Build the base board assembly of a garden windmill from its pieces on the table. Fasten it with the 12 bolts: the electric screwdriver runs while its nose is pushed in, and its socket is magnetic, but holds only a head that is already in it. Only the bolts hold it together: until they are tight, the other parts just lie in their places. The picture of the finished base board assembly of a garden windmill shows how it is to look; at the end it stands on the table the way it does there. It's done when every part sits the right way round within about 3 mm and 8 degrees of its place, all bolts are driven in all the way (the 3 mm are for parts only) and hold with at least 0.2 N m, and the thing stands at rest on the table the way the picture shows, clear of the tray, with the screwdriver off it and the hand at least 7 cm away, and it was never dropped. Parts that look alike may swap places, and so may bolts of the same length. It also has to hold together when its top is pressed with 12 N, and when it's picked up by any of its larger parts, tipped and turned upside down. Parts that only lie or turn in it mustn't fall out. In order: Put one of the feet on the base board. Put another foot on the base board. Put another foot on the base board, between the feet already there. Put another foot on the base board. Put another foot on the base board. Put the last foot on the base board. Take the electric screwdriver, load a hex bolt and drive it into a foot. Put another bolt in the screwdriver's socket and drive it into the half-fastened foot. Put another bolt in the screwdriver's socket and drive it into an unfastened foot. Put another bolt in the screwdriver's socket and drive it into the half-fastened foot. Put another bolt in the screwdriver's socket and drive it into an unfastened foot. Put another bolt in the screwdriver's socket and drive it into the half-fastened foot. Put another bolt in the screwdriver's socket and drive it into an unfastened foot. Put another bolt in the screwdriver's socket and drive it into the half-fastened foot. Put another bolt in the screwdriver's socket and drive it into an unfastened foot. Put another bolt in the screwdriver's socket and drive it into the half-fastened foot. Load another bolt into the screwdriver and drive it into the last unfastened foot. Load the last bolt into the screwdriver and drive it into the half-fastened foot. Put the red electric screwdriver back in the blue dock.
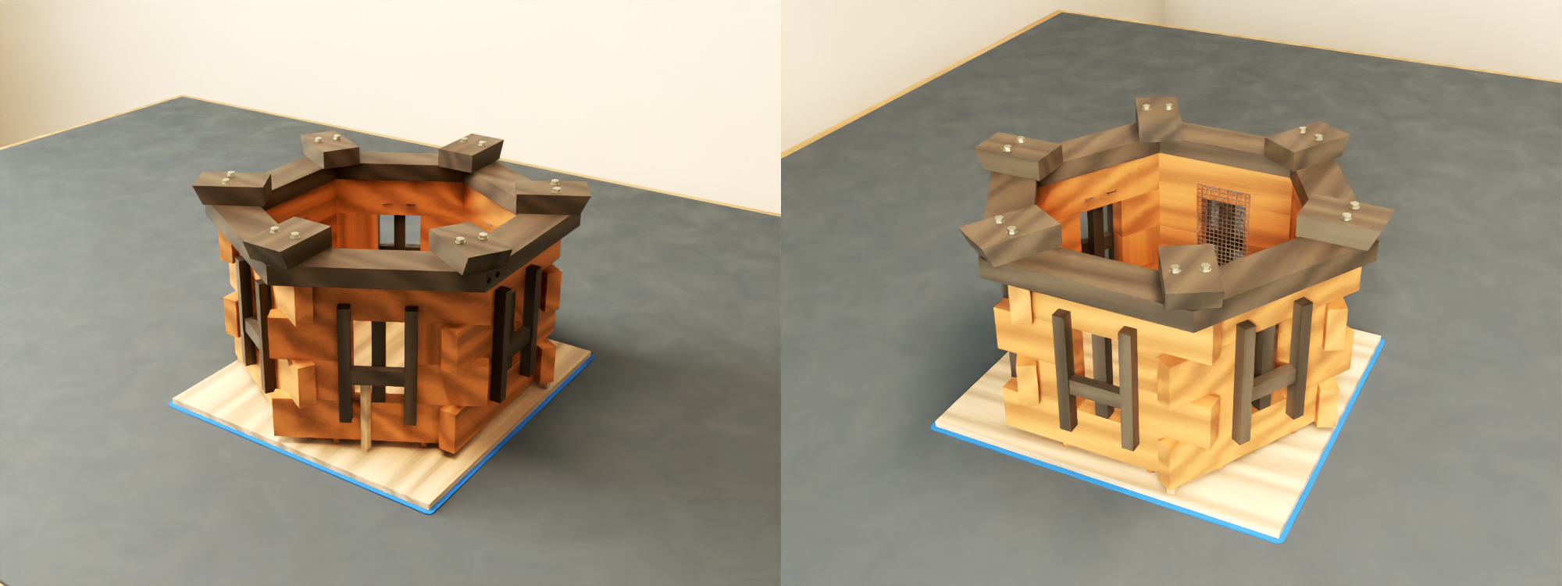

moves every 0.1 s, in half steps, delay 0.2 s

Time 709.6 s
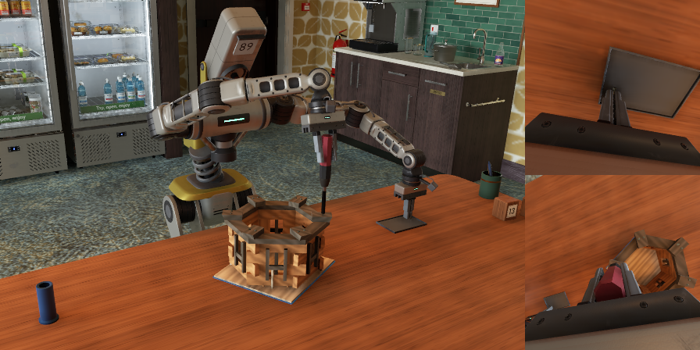C519 R546618613512595472408500460030e469580636 L632703711500600500413500451002e589622762

R502516499
R502516499 L500504500500500500500
R502512499501500502500
hold
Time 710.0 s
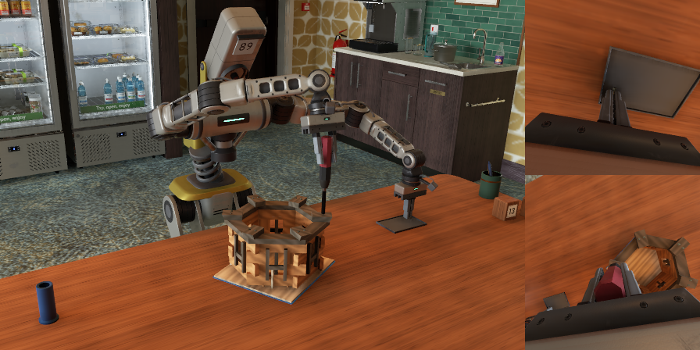C519 R546619613513595472408500460030e469580635 L632703711500600500413500451002e589622762

hold
hold
hold
L500502500
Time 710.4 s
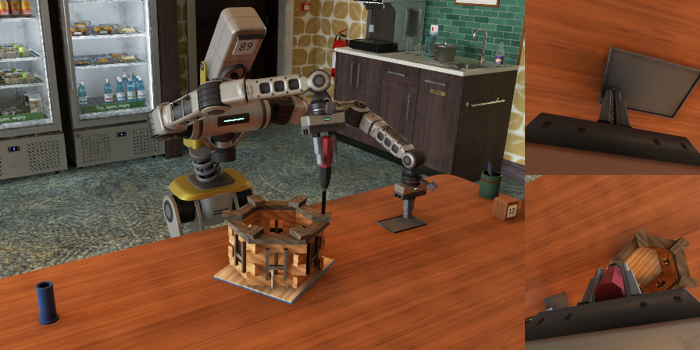C519 R546619613512595472408500460030e469580635 L632703711500600500413500451002e589622762

L500498500
L500490500
R500510500 L498478496498502501500
L491468491497508503500
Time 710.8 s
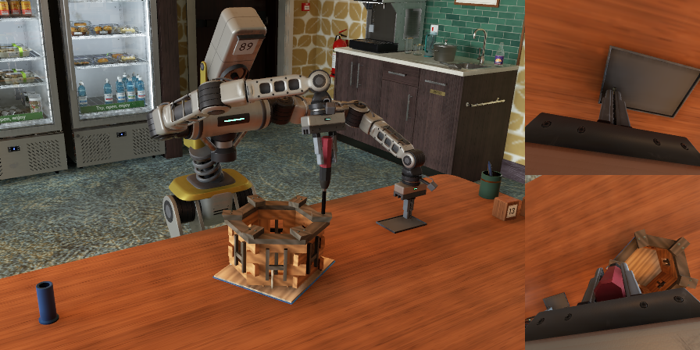C519 R546619613512595472408500460030e469580635 L632702711500600500413500451002e589621763

R500510500 L477458478494518507500
L463452467491528509500
L447452456486536513500
L436452446483544516500
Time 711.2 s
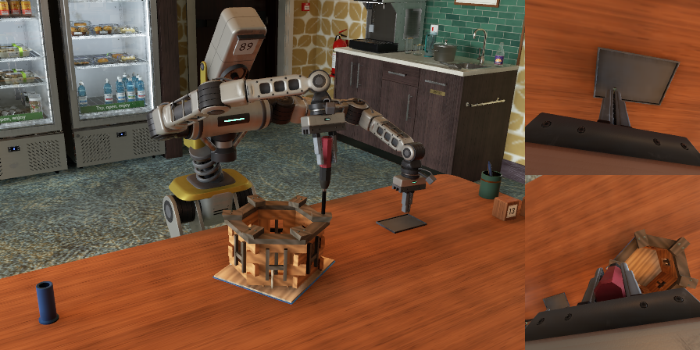C519 R546619613512595472408500460030e469580635 L629694708497600497409496460002e589620764

R502512499 L431456441481548515500
L428460438478548514500
L426462435477548513500
L425462433475546512500
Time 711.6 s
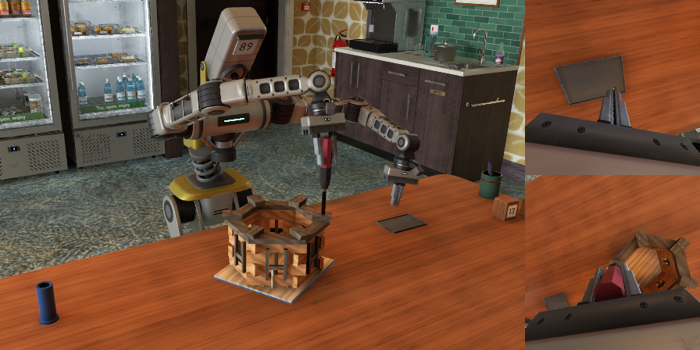C519 R546620613512595472408500460030e469580635 L614684696483598487402482494002e589618765

L423464434472546511500e506496484
L424468436471546509500
R500510500 L424466436470544507500
L423468438468542506500
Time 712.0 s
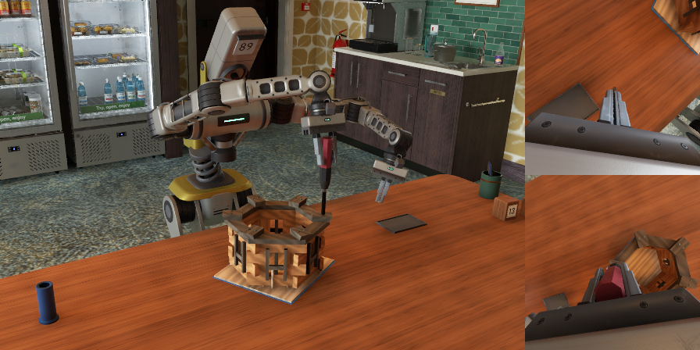C519 R546620613512595472408500460030e469580635 L597676682469592477408477533002e590618763

L424468436465542505500
L425466438465540505500
R500512500 L433470445469536503500
L446474454472528502500
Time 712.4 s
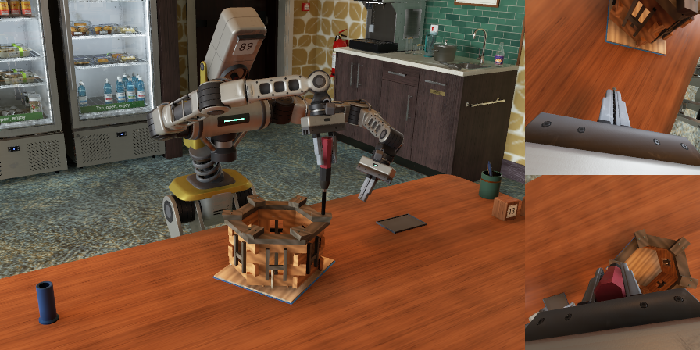C519 R546620613512595472408500460030e469580635 L580668668456583467426487566002e591619758

L463482467480520500500e503500483
L477490480487512501500
L491494489
hold
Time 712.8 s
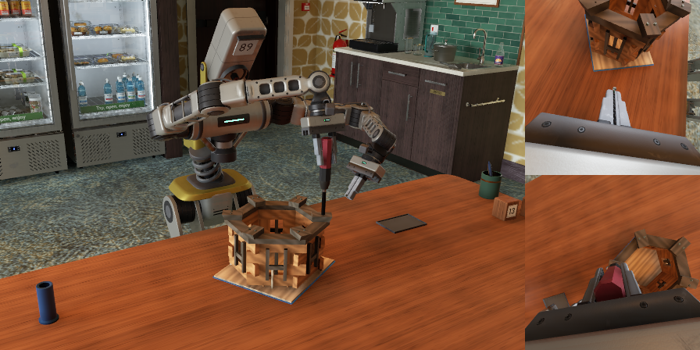C519 R546620613512595472408500460030e469581635 L569663659448576462441499580002e592621752

L500500500500500500500
R502512499
hold
hold
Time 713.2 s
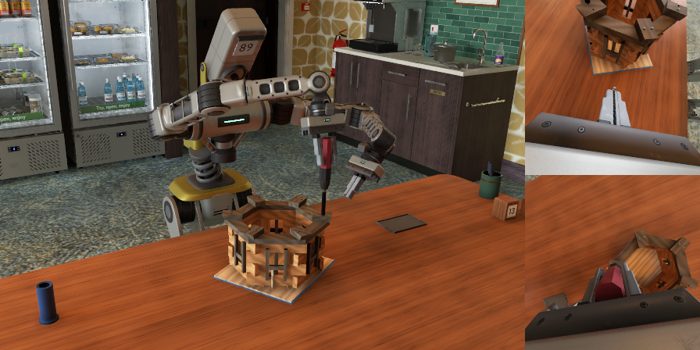C519 R546620613512595472408500460030e469581635 L568663658447575461441500581002e592621751

hold
hold
hold
hold
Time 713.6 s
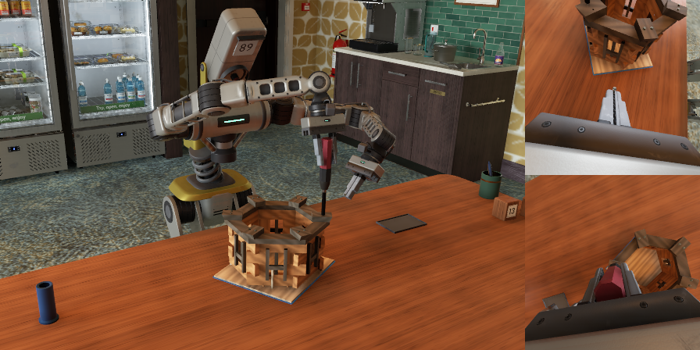C519 R546620613512595472408500460030e469581635 L568663658447575461441500581002e592621751

hold
R500512500
hold
hold
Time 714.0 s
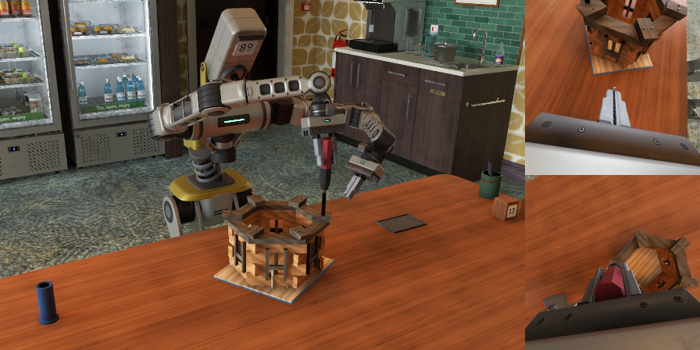C519 R546620613512595472408500460030e469581635 L568663658447575461441500581002e592621751

hold
hold
hold
hold
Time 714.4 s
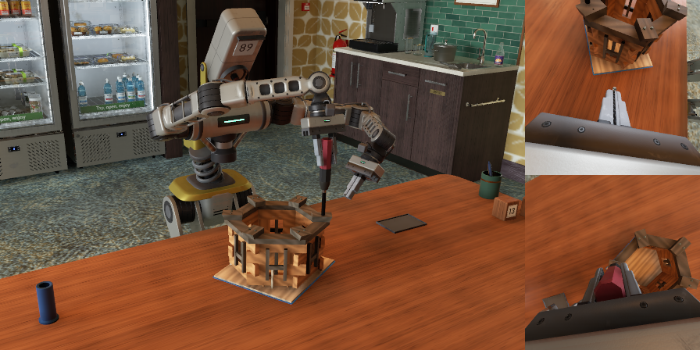C519 R546620613512595472408500460030e469581635 L568663658447575461441500581002e592621751

hold
hold
hold
hold
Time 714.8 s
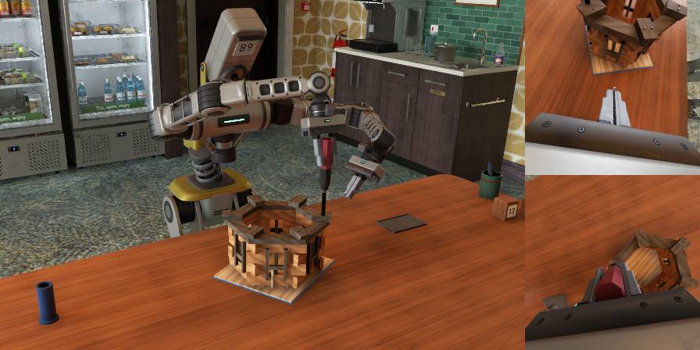C519 R546620613512595472408500460030e469581635 L568663658447575461441500581002e592621751

R500512500
hold
hold
hold
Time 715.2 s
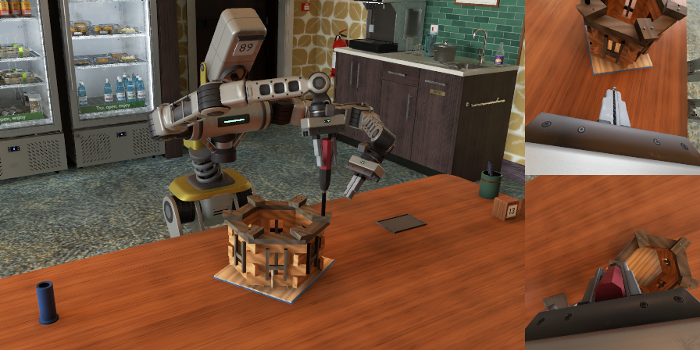C519 R546621613512595472408500460030e469581635 L568663658447575461441500581002e592621751

hold
hold
hold
hold
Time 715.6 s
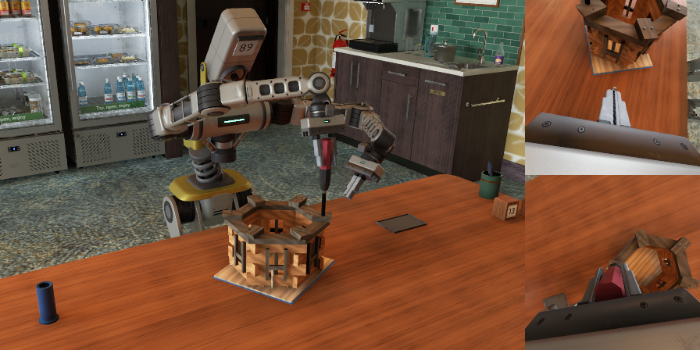C519 R546621613512595472408500460030e468581635 L568663658447575461441500581002e592621751

hold
R500512500
hold
hold
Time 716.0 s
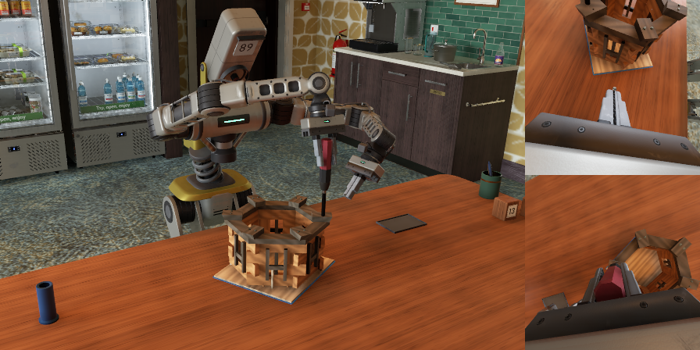C519 R546621613513595472408500460030e468581635 L568663658447575461441500581002e592621751

hold
R500510500
R500506500
R500502500
R501494502
R500484504504500498500
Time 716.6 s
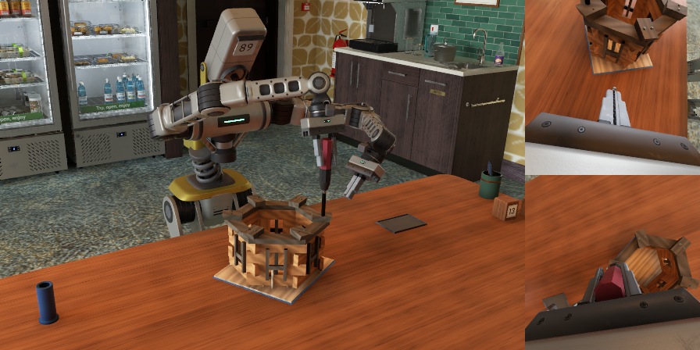C519 R546620613512595472408500460030e468581635 L568663658447575461441500581002e592621751

R497478512507500492500
R491470524514500483500
R486482533521500473500
R485494540524500467500e423498447
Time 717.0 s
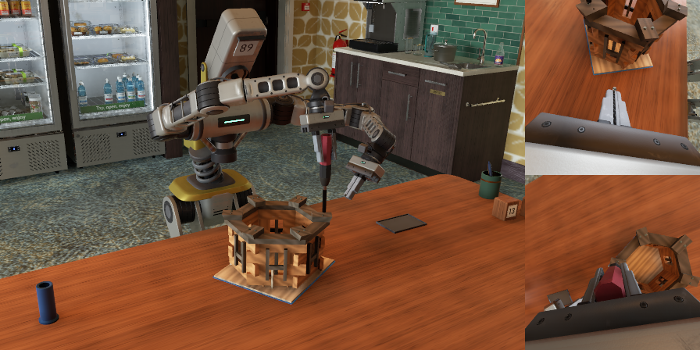C519 R546617614516596475408505460030e467580635 L568663658447575461441500581002e592621751

R484508547529500462500
R487520552530500460500
R489534553530500460500
R494540553529500462500
